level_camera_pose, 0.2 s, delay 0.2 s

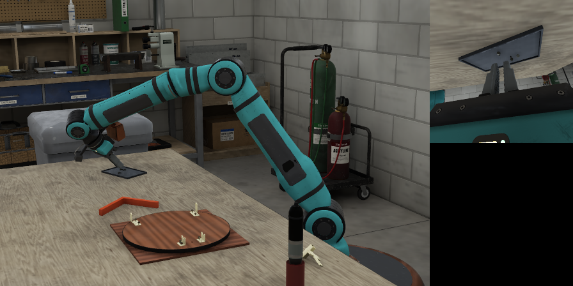R -365 604 2255, 52 76 40, -61 0 79, 10. Camera 644, 0 23 97, 100 2 0
R409651814552576540439500579010

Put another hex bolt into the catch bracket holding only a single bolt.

R408654813561564548439500579010
